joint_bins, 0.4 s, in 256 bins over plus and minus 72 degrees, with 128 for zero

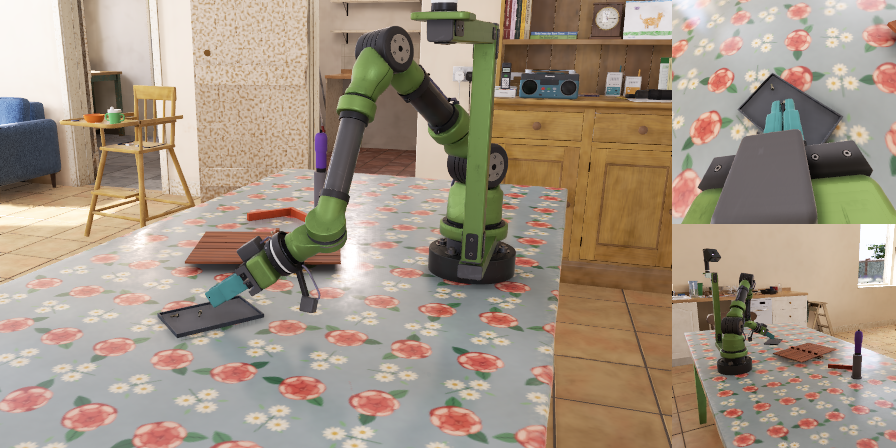R joints -53 44 14 110 -124 60 129, 351 386 40, 82 14 -56, 16 -99 0, 6. Camera -163 1224 426, 33 -90 -27, -94 -35 0

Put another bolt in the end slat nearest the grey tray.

156 108 138 136 169 91 91 16
